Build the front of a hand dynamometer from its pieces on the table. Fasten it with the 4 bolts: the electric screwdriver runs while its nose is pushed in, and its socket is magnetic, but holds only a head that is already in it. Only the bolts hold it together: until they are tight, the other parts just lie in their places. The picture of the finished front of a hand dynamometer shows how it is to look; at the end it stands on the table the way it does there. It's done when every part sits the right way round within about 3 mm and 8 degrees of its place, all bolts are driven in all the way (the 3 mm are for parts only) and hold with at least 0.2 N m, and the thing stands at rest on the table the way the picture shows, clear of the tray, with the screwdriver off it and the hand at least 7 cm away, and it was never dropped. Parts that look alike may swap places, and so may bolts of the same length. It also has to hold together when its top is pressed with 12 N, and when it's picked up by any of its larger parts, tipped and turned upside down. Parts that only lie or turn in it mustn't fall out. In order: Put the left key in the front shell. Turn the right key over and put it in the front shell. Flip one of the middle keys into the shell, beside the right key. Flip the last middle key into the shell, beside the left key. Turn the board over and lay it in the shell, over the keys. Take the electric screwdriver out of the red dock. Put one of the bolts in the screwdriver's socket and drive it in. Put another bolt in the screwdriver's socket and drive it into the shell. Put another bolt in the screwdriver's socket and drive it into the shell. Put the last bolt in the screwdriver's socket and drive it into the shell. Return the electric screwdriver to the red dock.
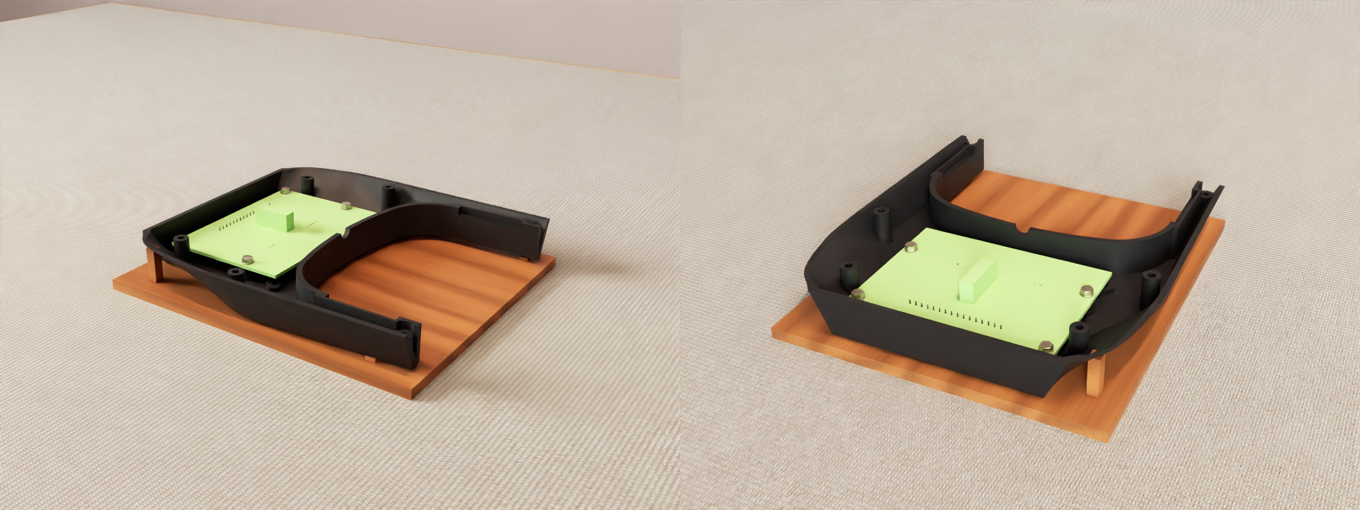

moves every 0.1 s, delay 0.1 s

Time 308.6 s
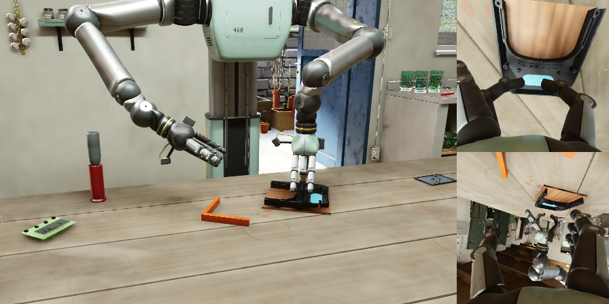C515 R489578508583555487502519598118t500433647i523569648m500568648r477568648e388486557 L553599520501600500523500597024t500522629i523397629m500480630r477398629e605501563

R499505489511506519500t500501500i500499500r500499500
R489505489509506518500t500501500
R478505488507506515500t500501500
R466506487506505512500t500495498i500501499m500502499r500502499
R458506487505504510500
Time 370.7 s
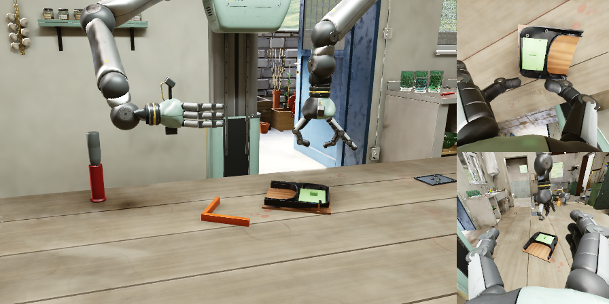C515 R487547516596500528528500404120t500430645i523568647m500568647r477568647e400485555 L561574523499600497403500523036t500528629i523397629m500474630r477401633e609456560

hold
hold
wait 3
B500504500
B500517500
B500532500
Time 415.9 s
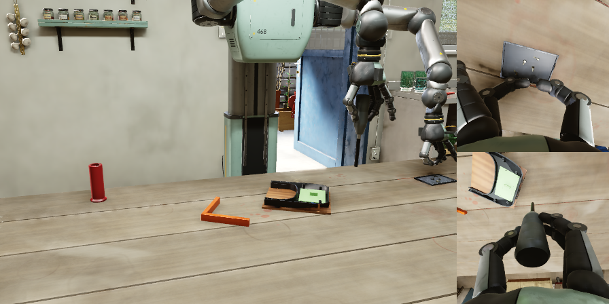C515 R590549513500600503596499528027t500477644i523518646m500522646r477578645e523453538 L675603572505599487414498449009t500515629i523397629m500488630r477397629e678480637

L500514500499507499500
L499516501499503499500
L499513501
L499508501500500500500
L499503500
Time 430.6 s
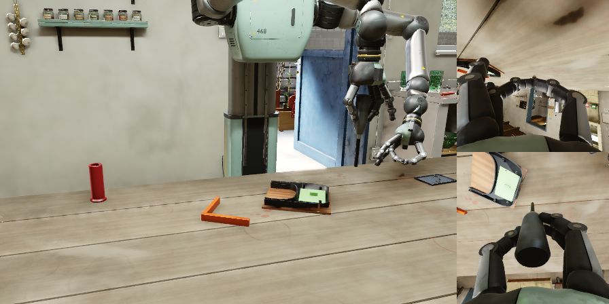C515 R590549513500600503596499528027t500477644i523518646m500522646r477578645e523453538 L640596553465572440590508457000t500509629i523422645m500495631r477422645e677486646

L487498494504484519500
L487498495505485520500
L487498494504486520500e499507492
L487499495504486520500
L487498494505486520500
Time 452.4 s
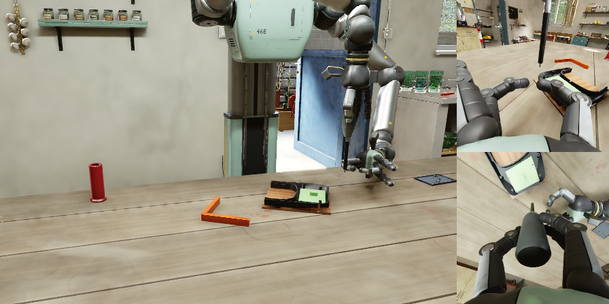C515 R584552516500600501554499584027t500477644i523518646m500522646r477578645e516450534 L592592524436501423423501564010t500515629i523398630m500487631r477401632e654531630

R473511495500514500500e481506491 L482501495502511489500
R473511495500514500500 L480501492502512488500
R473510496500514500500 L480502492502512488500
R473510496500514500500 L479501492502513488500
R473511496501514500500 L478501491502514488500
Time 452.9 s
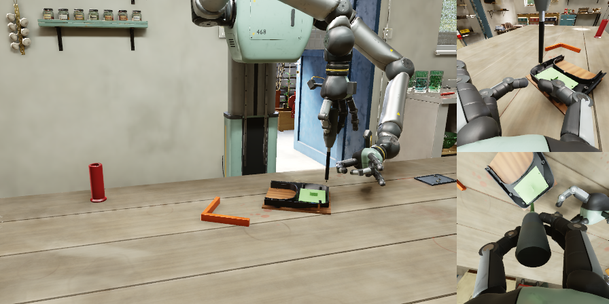C515 R570559513500600501574499567027t500477644i523518646m500522646r477578645e503453529 L585594523426516435436512576014t500517629i523398629m500485631r477398629e657524621

R474511495501513500500 L478501491502513488500
R476510495500512500500 L479502492502512489500
R482510498500509501500 L480503492501510492500e490491469
R488510499500506501500 L481504492501507495500
R494509500500503500500 L482505493501504497500
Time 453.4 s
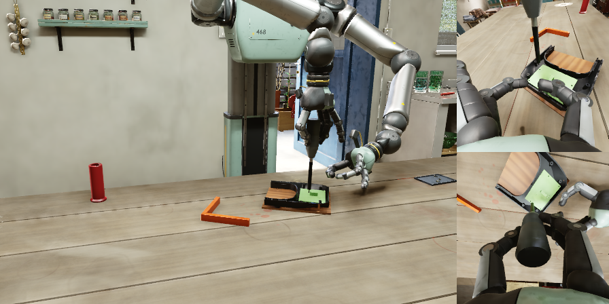C515 R556566510500600501589499546027t500477644i523518646m500522646r477578645e492458525 L573596518417535456461520590014t500517629i523398629m500485631r477397629e655518605

R498508501e502504500 L484505493
R499505501 L487504495
R499503501 L491503497
hold
L498500500
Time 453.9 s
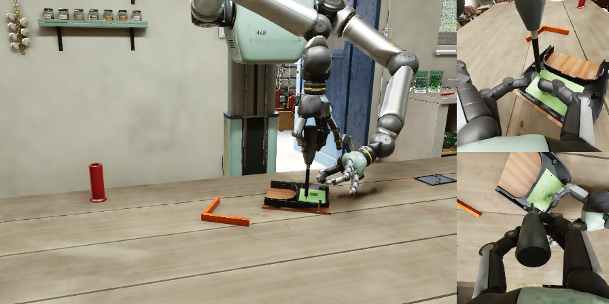C515 R555571509500600501590499544027t500477644i523518646m500522646r477578645e492460525 L565599514417537459464520591014t500517629i523398629m500485631r477397629e650520599

hold
hold
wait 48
R500499501
R501499501
R501500501
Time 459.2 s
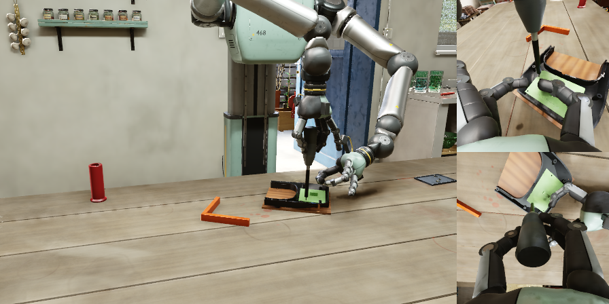C515 R555571509500600501590499544027t500477644i523518646m500522646r477578645e492461525 L565599514417537459464520591014t500517629i523398629m500485631r477397629e649520599

R500500501
R499500501
R499500501
R499500501
hold
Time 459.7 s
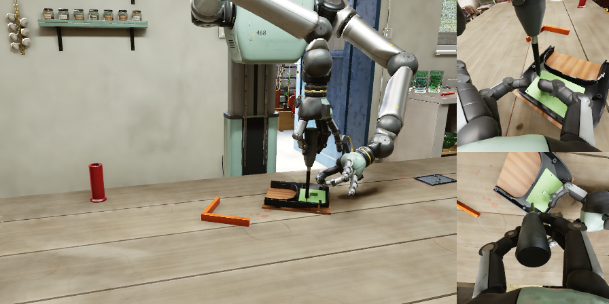C515 R556572509500600501590499544027t500477644i523518646m500522646r477578645e493461525 L565599514417537459464520591014t500517629i523398629m500485631r477397629e649520599

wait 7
R499499501
hold
R499500501
hold
hold
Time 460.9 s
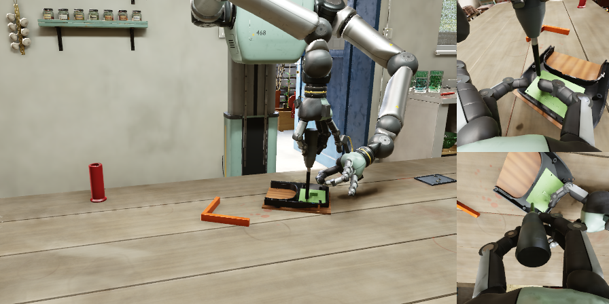C515 R556573509500600501590499544027t500477644i523518646m500522646r477578645e493462525 L565599514417537459464520591014t500517629i523398629m500485631r477397629e649520599

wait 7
R499499501
R499501501
R499503501
R499504501
hold
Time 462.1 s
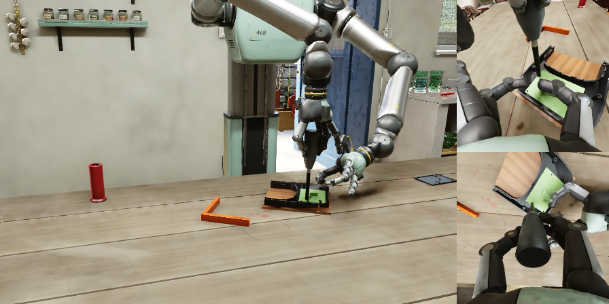C515 R556573509500600501590499544027t500478644i523518646m500522646r477578645e493462525 L565599514417537459464520591014t500517629i523398629m500485631r477397629e649520599

R499503501
hold
hold
R498503501500501500500
hold
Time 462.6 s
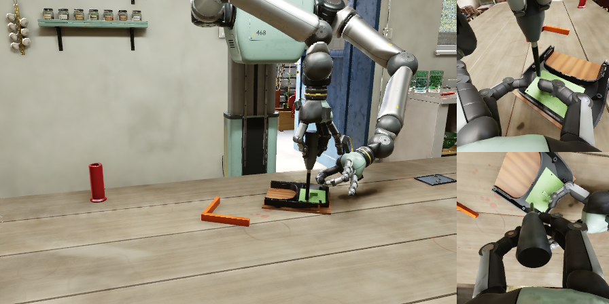C515 R556574509500600502590499544027t500478644i523518646m500522646r477578645e494463525 L565599514417537459464520591014t500517629i523398629m500485631r477397629e649520599

R498503501
hold
hold
R498503501
hold
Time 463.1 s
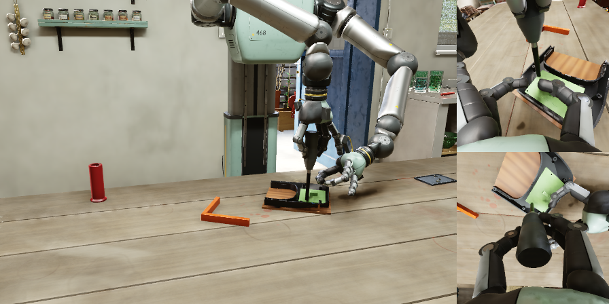C515 R556574509500600502590499544027t500478644i523518646m500522646r477578645e494463525 L565599514417537459464520591014t500517629i523398629m500485631r477397629e649520599

Rt500527488
R498503502
R498503502500501500500
R498503501
hold
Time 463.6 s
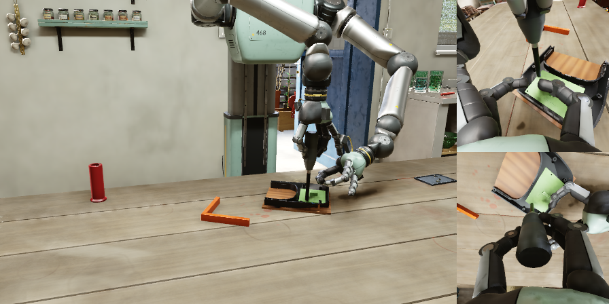C515 R556574509500600502590499543027t500478644i523518646m500522646r477578645e494463525 L565599514417537459464520591014t500517629i523398629m500485631r477397629e649520599

hold
R499503501
hold
R498503502
hold
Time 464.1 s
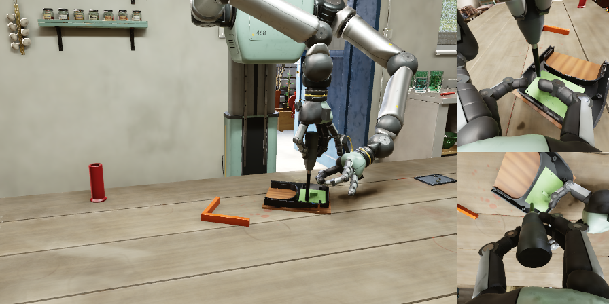C515 R556575509500600502590499543027t500478644i523518646m500522646r477578645e494464525 L565599514417537459464520591014t500517629i523398629m500485631r477397629e649520599

R498503501
R498503501500501500500
hold
R498504501
hold
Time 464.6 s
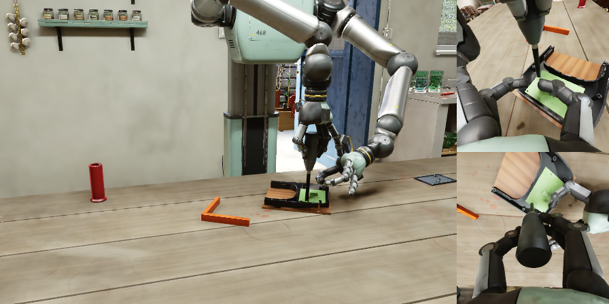C515 R556575509500600501591499542027t500478644i523518646m500522646r477578645e494464525 L565599514417537459464520591014t500517629i523398629m500485631r477397629e649520599

hold
hold
hold
hold
hold
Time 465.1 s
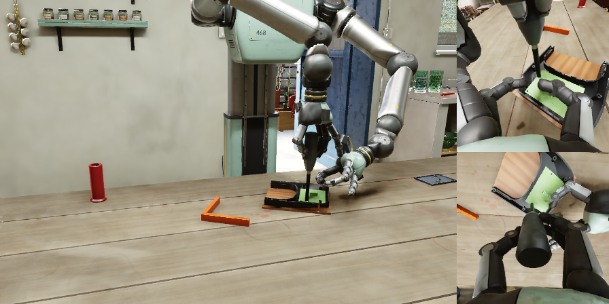C515 R556575509500600501591499542027t500478644i523518646m500522646r477578645e494464525 L565599514417537459464520591014t500517629i523398629m500485631r477397629e649520599

R499503502500501500500
R499498501500500500500
hold
hold
hold
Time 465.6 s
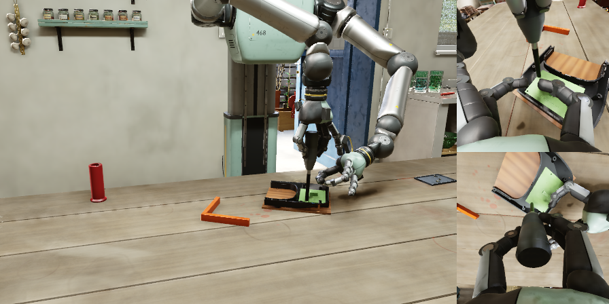C515 R556574509500600502590499543027t500478644i523518646m500522646r477578645e494464525 L565599514417537459464520591014t500517629i523398629m500485631r477397629e649520599

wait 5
L497502500
R498500501 L495505499
R498499501 L492509497
L490511496
R499499501 L492510497
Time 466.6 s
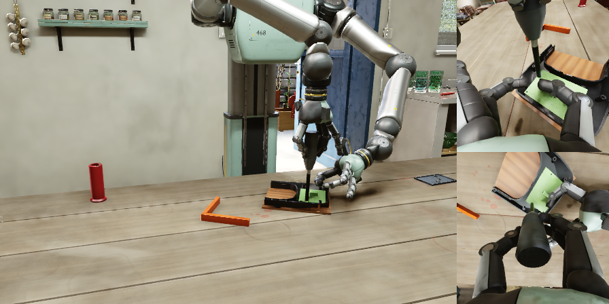C515 R556574509500600502591499542027t500478644i523518646m500522646r477578645e493463525 L563601513417537459464520591014t500517629i523398629m500485631r477397629e647522598

L496507499
L498505500
L499504501
L500503501
L500503501
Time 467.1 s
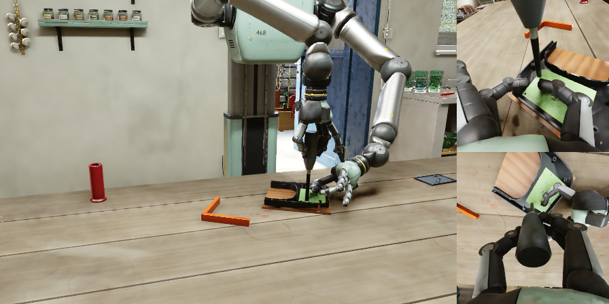C515 R556574509500600502591499542027t500478644i523518646m500522646r477578645e493463525 L561606512417537459464520591014t500517629i523398629m500485631r477397629e643524596

hold
hold
R499499500
hold
Lt500500501
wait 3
R499497501
R499495501
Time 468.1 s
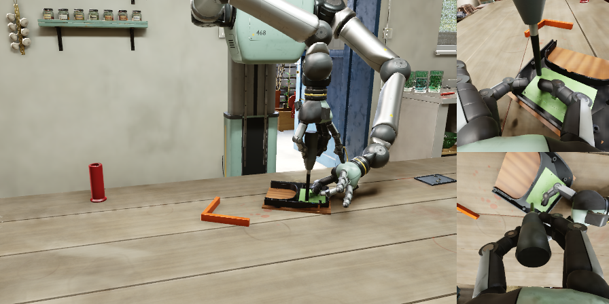C515 R556574509500600502591499542027t500478644i523518646m500522646r477578645e493463525 L562606512417537459464520591013t500516629i523398629m500485631r477397629e642525596

R499493501
R500492501
R499492501
R499491501 Lt500501500
R499490500 L499499501
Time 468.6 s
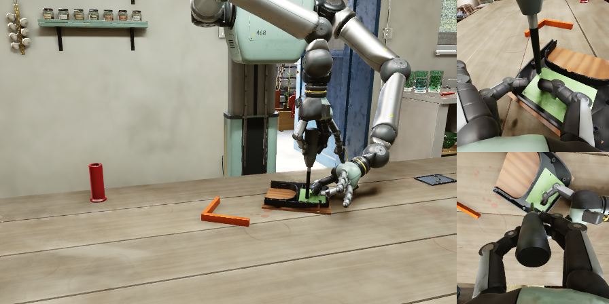C515 R556572509500600501591499542027t500477644i523518646m500522646r477578645e493462525 L562606512417537459464520591013t500516629i523398629m500485631r477397629e643525596

R499491500 L499496501
R499492501 L499493501
R499493501 L499490501
L499492501
L499496501t500499500
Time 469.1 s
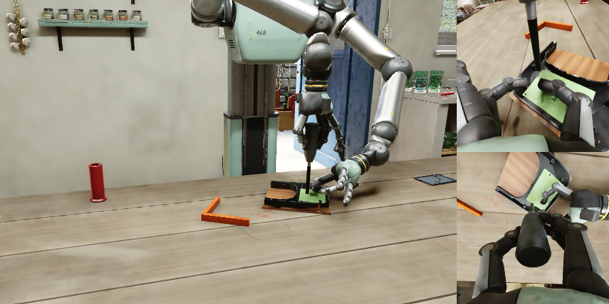C515 R556568509500600501591499542027t500477644i523518646m500522646r477578645e492460525 L561604512417538459464520591014t500517629i523398629m500485631r477397629e644524597

hold
hold
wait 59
R499497502 L500498501
R499495502 L502493502500500499500
R499493501 L506489504499501498500t500498500m500502500
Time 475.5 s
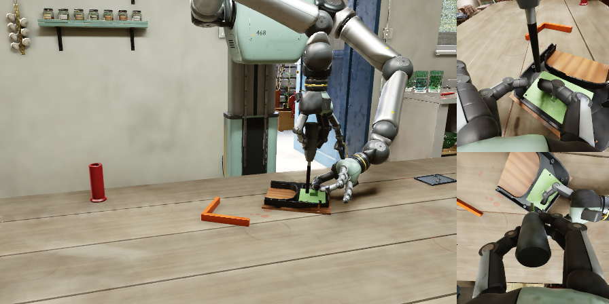C515 R556568509500600502591499542027t500477644i523518646m500522646r477578645e492460525 L561603512417537459464520591013t500516629i523398629m500485631r477397629e645523597

R499489501 L515488509499502495500t500499499i500501501m500502499r500501502
R500486501 L524490515499504492500i500503503r500503503e521477503
R500484501 L534493519499505489500i500504503m500502499r500504504
R499483501 L541498523499506487500r500503502
R499483501 L544500525498507487500i500501501
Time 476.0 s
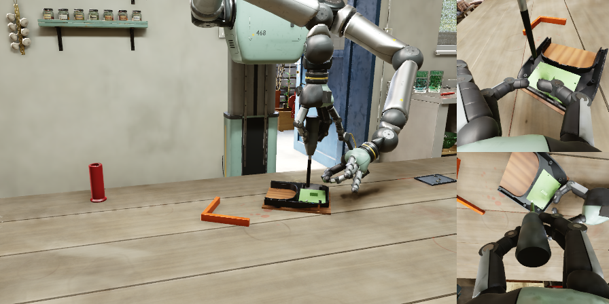C515 R556563509500600502591499542027t500477644i523518646m500522646r477578645e491457525 L572599518420546462471526592010t500515628i523400631m500487630r477400632e655513600

R499483501 L544501525498508486500t500499500i500501501r500499499e519473508
R499483501 L543501524499508486500
R498483501 L543501523500508487500i500501501
R498483501e501489503 L544500524500509487500t500499501i500496496m500499501r500496497
R499483501 L543499525500509487500
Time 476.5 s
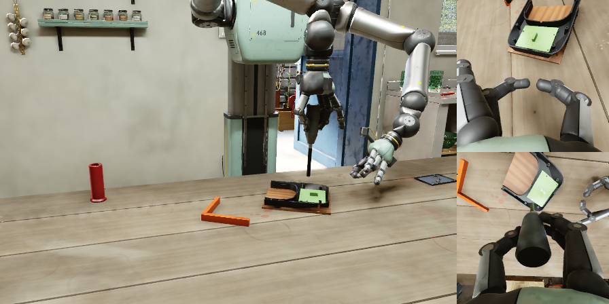C515 R556554509500600501591499542027t500477644i523518646m500522646r477578645e489452526 L596600531429565471491533594009t500515628i523402633m500488630r477403634e666499607

R499483502 L544499525500509487500i500497497r500496497e509477506
R499483501 L543500525500510488500i500498498r500496496
R500484501 L543500524500510488500r500497497
R502485501 L542501524501510488500r500497497
R509487502500501500500 L542500523501510488500i500498498r500497498
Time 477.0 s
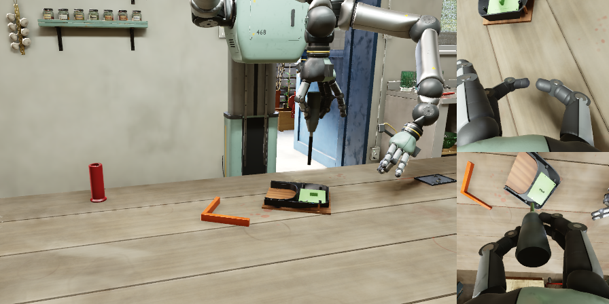C515 R556546509500600502591499542027t500477644i523518646m500522646r477578645e489446528 L621601544442579482515533593009t500514629i523402633m500487631r477400632e671488613

R517491503500503500500 L543500523502510488500e504491507
R525495504500504500500 L543500524502510488500i500495496r500497497e504496509
R531496504500504500500 L544501525502511488500r500499499
R533496504500504500500 L543501525502511489500r500499499e502497505
R533497504500505500500 L542500524503511489500
